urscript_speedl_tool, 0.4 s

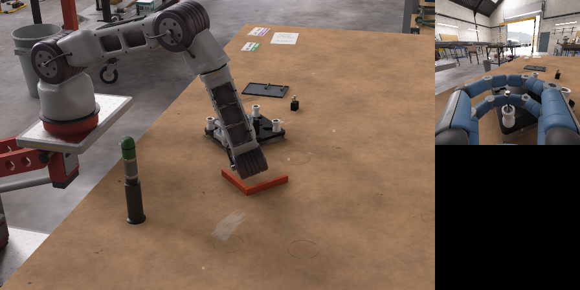R 7 823 1722, -18 0 98, 98 0 18, 0, tips 18 -6 129, 18 5 129, -18 7 129, -18 -6 129. Base. Camera 928, -2 46 89, 100 4 0

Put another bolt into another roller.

speedl(in_tool([-0.005, 0.000, 0.000, 0.00, 0.00, 0.00]), a=5)
rq_move(255)
set_thumb([0.000, 0.000, 0.000])
set_index([0.000, 0.000, 0.000])
set_middle([0.000, 0.000, 0.000])
set_ring([0.000, 0.000, 0.000])
set_base([0.000, 0.000, 0.000])
